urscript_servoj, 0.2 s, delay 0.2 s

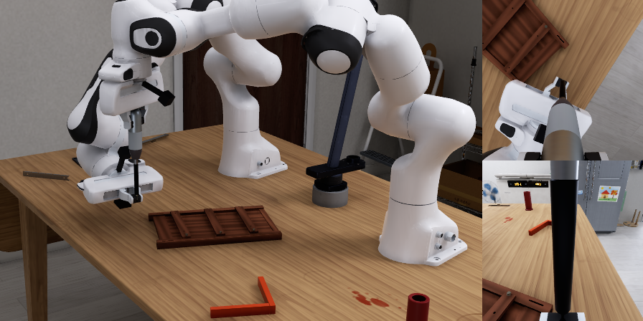R joints 23 38 -10 118 102 80 26, 580 -55 109, 0 99 -17, 100 0 0, 2. L joints -14 40 67 92 -38 75 -4, 581 -44 305, -1 1 -100, 90 45 0, 32. Camera 1359 1529 774, -54 -78 -31, -83 56 2
servoj([0.3952, 0.6593, -0.1739, 2.0555, 1.7761, 1.3998, 0.4490]) # right
rq_move(249) # right
servoj([-0.2361, 0.6966, 1.1728, 1.6048, -0.6678, 1.3047, -0.0643]) # left
rq_move(152) # left

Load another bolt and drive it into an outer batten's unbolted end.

servoj([0.3960, 0.6584, -0.1740, 2.0556, 1.7755, 1.3988, 0.4497]) # right
rq_move(255) # right
servoj([-0.1678, 0.6051, 1.0410, 1.6142, -0.5379, 1.2497, 0.7007]) # left
rq_move(254) # left
